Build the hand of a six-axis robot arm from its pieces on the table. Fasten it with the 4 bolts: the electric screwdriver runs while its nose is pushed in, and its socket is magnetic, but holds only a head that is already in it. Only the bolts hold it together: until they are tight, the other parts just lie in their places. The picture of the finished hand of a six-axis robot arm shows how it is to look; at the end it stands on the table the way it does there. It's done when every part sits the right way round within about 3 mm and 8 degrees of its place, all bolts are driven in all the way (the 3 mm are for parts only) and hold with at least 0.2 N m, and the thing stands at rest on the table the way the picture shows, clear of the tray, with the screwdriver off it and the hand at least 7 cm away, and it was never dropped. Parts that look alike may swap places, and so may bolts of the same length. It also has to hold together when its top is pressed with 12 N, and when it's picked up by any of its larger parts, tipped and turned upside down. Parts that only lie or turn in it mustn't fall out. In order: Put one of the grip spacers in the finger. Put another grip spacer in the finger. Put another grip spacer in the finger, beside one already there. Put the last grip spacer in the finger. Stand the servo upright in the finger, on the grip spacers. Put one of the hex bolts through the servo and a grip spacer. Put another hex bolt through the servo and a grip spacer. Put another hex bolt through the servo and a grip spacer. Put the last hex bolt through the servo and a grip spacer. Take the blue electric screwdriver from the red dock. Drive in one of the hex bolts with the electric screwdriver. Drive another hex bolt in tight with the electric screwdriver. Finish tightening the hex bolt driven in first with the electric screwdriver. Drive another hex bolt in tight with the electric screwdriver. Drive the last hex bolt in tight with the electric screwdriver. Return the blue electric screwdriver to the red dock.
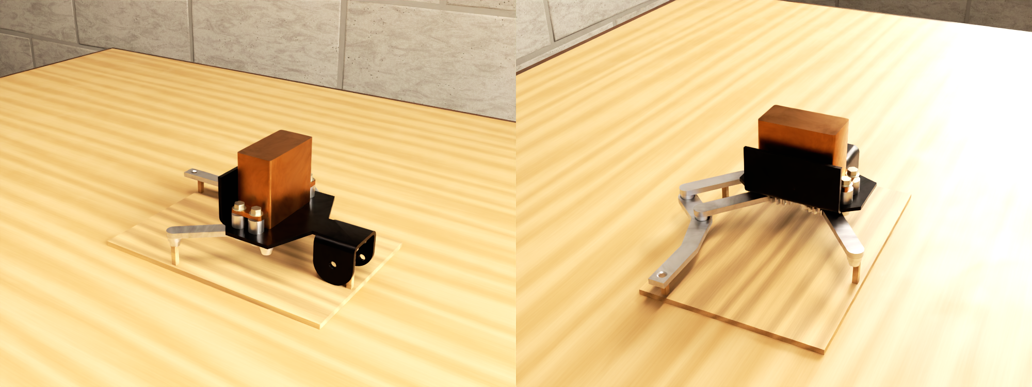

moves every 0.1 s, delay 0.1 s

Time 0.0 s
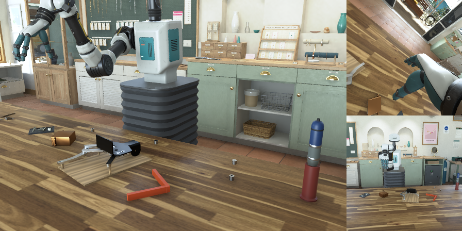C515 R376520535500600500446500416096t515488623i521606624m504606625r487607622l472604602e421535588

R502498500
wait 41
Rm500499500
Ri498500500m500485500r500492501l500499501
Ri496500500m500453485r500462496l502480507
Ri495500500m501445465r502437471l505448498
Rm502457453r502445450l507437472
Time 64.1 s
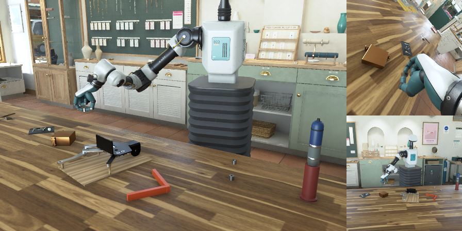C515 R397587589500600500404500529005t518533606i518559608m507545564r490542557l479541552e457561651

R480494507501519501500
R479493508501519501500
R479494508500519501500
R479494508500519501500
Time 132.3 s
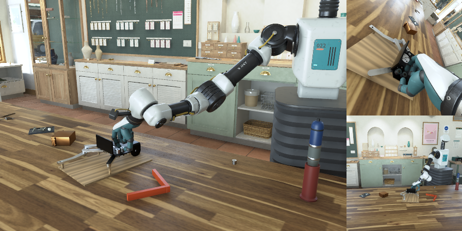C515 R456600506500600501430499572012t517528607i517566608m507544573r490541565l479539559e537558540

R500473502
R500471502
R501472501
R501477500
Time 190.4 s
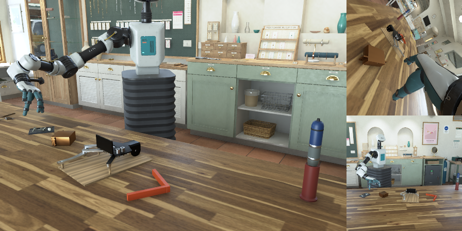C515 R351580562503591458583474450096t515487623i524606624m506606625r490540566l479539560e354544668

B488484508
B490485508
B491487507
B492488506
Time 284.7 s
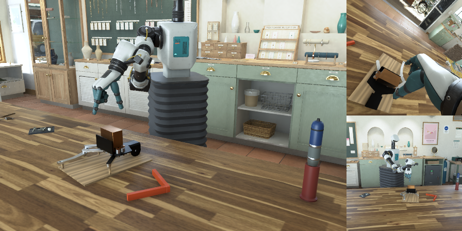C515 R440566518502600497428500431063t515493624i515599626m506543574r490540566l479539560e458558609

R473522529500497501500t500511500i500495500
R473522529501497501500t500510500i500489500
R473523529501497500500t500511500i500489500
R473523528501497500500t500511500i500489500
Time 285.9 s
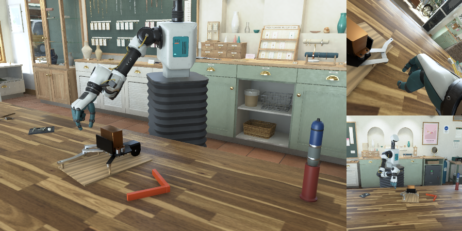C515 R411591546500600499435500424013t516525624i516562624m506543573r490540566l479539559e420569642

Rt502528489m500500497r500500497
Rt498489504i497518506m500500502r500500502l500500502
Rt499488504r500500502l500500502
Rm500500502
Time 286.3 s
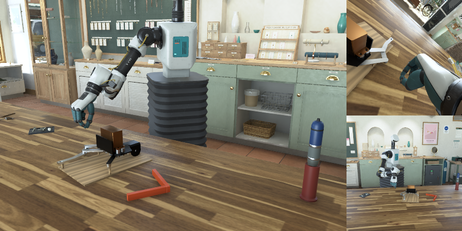C515 R411591546500600500435500424000t515537622i517554622m506543572r490540564l479539558e420569642

Rm500500502r500500501l500500501
Rm500500501r500500501 B500500499
B500499491
B501497478
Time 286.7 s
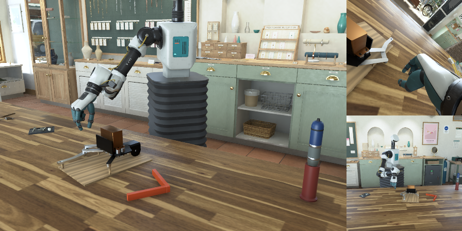C515 R411591546500600500435500424013t515527624i515566626m506543574r490540566l479539559e419569643

B502494463
B503492451
B503491440
B503490431
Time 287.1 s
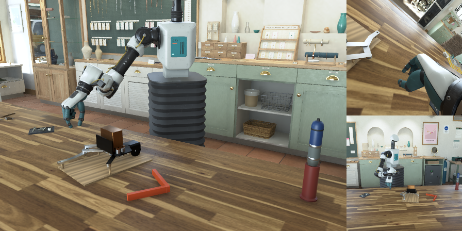C515 R392591557500600500427500432013t515527624i515566626m506543574r490540566l479539559e411569653

B503489426
B503489425
B503489425
B503489431
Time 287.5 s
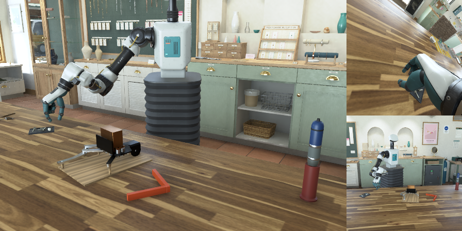C515 R362591583500600500414500450013t515527624i515566626m506543574r490540566l479539559e400569673

B502491439
B502493449
B502495463
R502497500 B501496477
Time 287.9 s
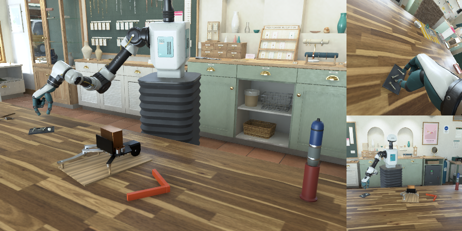C515 R342591607500600499406500465013t515527624i515566626m506543574r490540566l479539559e396569688

hold
hold
hold
hold
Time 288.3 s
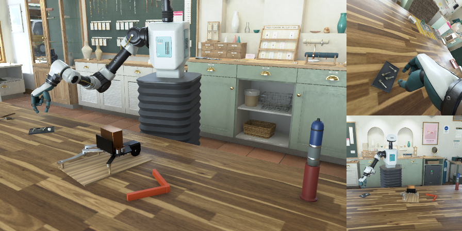C515 R340591611500600499406500467013t515527624i515566626m506543574r490540566l479539559e396569689

hold
hold
hold
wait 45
R500498500500496500500
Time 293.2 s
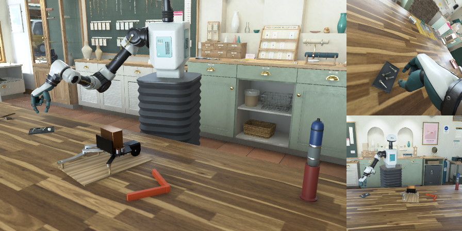C515 R340591611500600500406500467013t515527624i515566626m506543574r490540566l479539559e396569689

R500498500500492500500
R499498500500488500500
R498497499500485500500
R498498498500483500500
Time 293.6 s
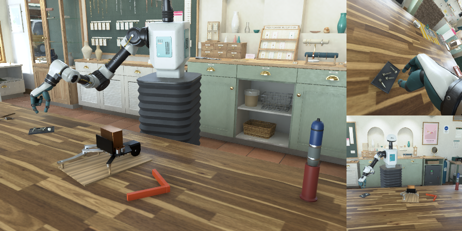C515 R339591611500600500412500452013t515527624i515566626m506543574r490540566l479539559e392566694

R498498498499482500500
R497498498499482500500
R497497498500482500500
R497498498500482500500
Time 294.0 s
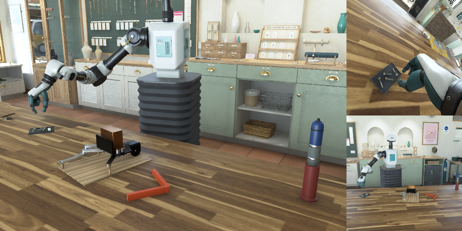C515 R337591609500600500428500431013t515527624i515566626m506543574r490540566l479539559e387560699

R498499497499482500500
R498498497499482500500
R498498498500482500500
R498498499500483500500
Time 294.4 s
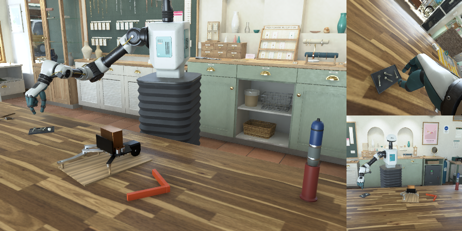C515 R336591608500600500449500414013t515527624i515566626m506543574r490540566l479539559e383555701

R499498499499486500500
R500498499499489500500
R500498500500493500500
R500498500500496500500
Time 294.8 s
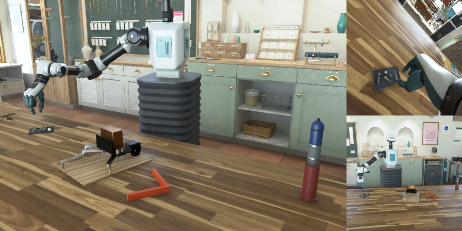C515 R335591608500600500464500407013t515527624i515566626m506543574r490540566l479539559e381552701

hold
hold
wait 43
R503500499t500502500i500497499
R508506495t500507499i501493498m500500499r500500499l500500499
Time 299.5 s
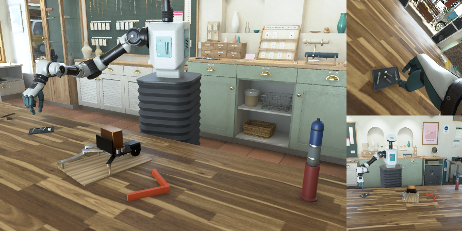C515 R335591608501600499465500406012t515527624i515566625m506543574r490540566l479539559e381552701

R514513490500499500500t501514497i502486496m500500497r500500497l500500497
R519519486t502523492i504478492
R520522486500499501500t504530486i506472486m500500497r500500497
R515521490i504478489m500500497r500500497l501501498
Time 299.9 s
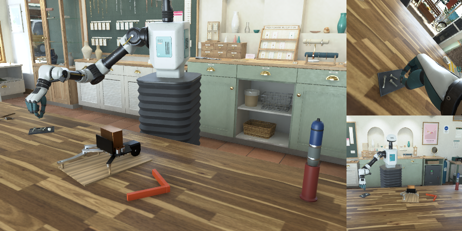C515 R342599602501600499466500406000t516542621i518551621m506544571r490540563l479539557e388562695

R508517495t503520490i504481490m500500497r500500497l501501498
R504514499500500500500t503518492i504482492m500500497r500500497l501501498
R502511501t500491504i498510504m500500499r500500499l500499500
R501506502m500500506r500500505l500499505
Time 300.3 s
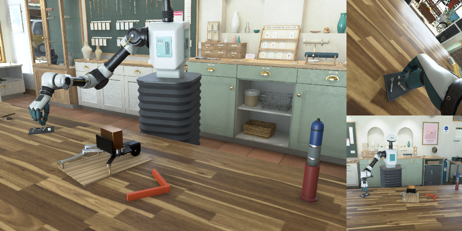C515 R344606601501600500466500406000t515541621i517551623m506544568r490540560l479540554e392566693

hold
hold
Rr500500502
Rt500499500
hold
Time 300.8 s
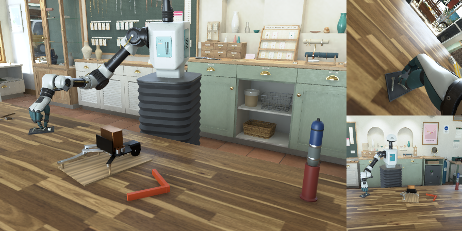C515 R344607601500600500466500406004t515533624i515561626m506544574r490540566l479539560e392566693

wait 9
R501500500
R501503500500499500500
R501505499
R501505499
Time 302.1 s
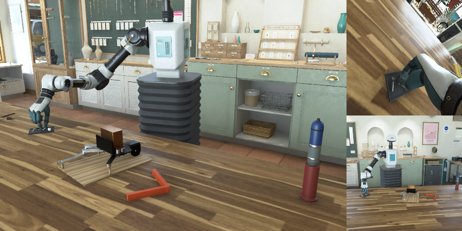C515 R344609601500600500467500406004t515533624i515561626m506544574r490540566l479539560e392566693

R501503500
hold
R501499501
hold
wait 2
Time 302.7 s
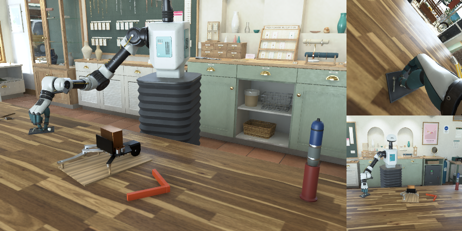C515 R344610601501600500467500406004t515533624i515561626m506544574r490540566l479539560e393567692

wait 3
R501499500
R500500500
R501501501
R501501501
R502502501
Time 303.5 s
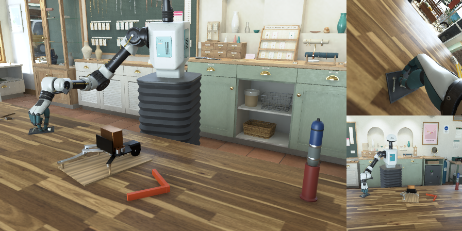C515 R344611601501600500467500406004t515533624i515561626m506544574r490540566l479539560e393567692

R501502501
R501498501
hold
hold
